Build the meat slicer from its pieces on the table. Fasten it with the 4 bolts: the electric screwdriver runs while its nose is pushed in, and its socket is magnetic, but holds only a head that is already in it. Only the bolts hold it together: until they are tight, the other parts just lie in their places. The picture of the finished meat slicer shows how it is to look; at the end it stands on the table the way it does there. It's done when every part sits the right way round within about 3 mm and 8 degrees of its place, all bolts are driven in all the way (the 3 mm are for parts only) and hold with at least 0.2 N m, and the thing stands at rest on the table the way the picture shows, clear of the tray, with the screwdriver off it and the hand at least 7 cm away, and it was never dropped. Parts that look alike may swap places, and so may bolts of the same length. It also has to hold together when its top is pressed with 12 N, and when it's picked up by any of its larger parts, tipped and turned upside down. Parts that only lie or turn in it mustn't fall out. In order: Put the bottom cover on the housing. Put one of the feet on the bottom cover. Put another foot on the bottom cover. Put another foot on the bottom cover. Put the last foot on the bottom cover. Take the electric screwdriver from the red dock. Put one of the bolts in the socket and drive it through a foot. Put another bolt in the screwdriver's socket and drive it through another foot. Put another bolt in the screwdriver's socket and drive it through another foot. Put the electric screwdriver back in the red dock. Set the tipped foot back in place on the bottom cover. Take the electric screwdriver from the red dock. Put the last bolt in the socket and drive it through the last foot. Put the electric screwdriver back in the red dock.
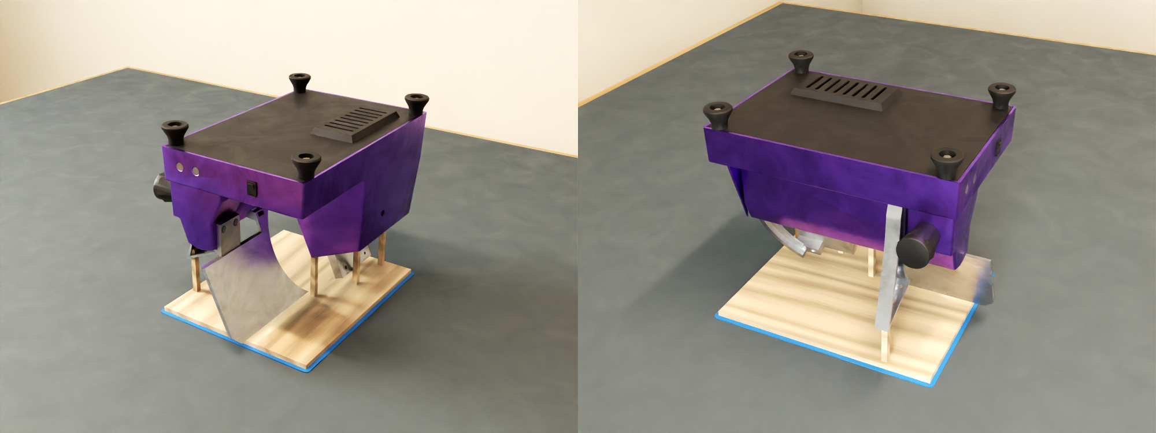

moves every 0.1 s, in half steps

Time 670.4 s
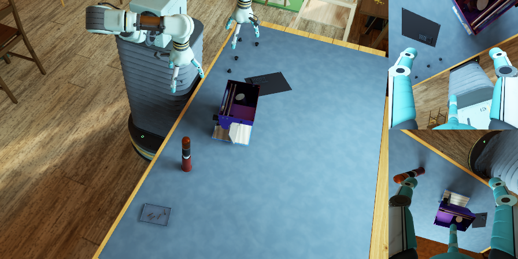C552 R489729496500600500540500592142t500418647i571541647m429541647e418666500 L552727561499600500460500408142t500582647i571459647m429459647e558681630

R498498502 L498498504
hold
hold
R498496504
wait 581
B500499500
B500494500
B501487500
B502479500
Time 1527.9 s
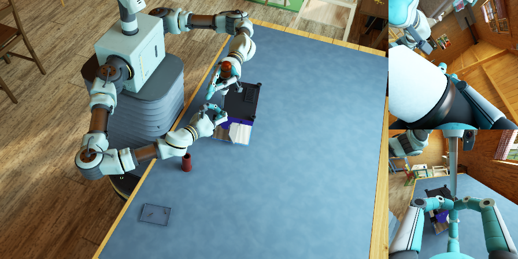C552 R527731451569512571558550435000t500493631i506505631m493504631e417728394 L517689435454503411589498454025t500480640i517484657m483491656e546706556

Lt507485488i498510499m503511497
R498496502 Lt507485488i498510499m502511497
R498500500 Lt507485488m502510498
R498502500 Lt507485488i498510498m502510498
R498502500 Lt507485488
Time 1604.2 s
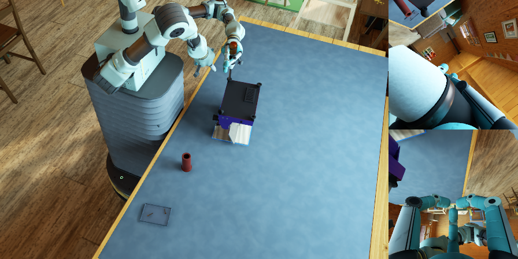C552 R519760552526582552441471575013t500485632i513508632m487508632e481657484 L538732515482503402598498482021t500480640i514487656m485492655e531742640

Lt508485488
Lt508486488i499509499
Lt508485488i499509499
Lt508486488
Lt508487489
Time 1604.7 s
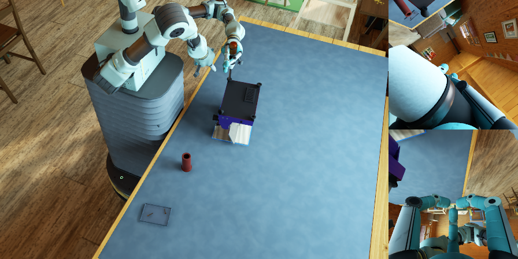C552 R519760552526582552441471575013t500485632i513508632m487508632e481657484 L538732515482503402598498482022t500479639i513487656m484492655e531742640

Lt508486489
Lt508486489
Lt508487490m500508499
Lt508486488i499510499
Lt508486489
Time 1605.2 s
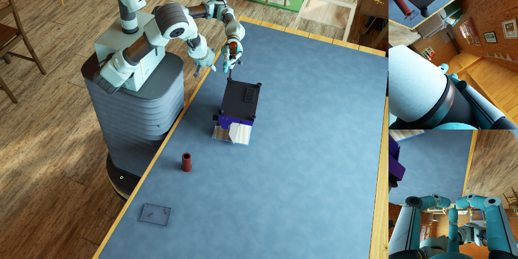C552 R519760552526582552441471575013t500485632i513508632m487508632e481657484 L538732515482503402598498482023t500479639i514486656m484492656e531742640

Lt508486488i499510499
Lt508487489i500509499
Lt508486489
Lt508486489i499510498m502509499
Lt508487490i499510498
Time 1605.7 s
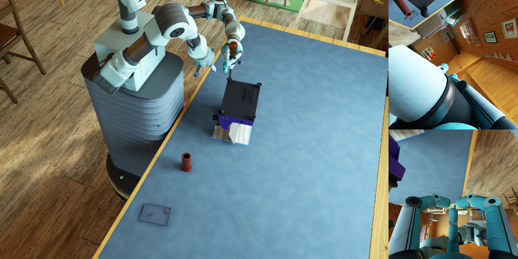C552 R519760552526582552441471575013t500485632i513508632m487508632e481657484 L539732515482503402598498482023t500480639i513487655m483491656e531742640

Lt508486488i497511497
Lt508486489m500509499
Lt508486489i500509499
Lt508487489m502510498
Lt508485488i502507500
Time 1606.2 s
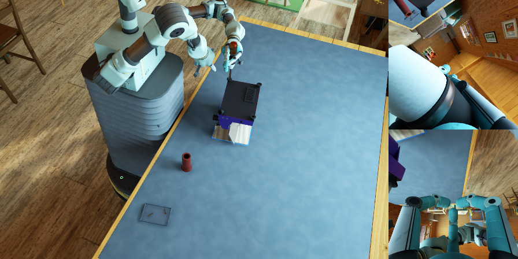C552 R519760552526582552441471575013t500485632i513508632m487508632e481657484 L538732515482503402598498482022t500479638i510489654m482490656e531742640

Lt508486489
Lt508486489m503511497
Lt508486489i502507500m504511497
Lt508485488
Lt508486489i501508499m502510498
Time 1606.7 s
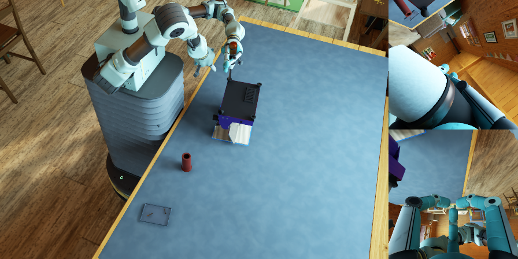C552 R519760552526582552441471575013t500485632i513508632m487508632e481657484 L538732515482503402598498482018t500480640i512488655m487493654e531742640

Lt508485488i501508499
Lt508485488
Lt508485488i500508499m500509499
Lt508485488m499509499
Lt508486489i500508500m498508499
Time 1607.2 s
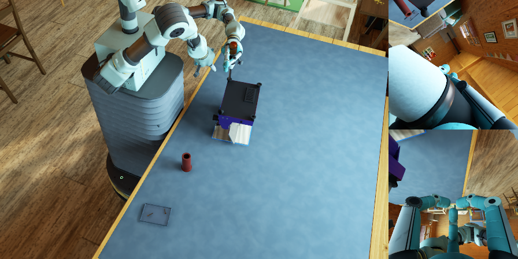C552 R519760552526582552441471575013t500485632i513508632m487508632e481657484 L538732515482503402598498482018t500480640i511489654m486493655e531742640

Lt508485488
Lt508485488i502507500
Lt508486489m499509499
Lt508485488
Lt508485488i501508499m499509499
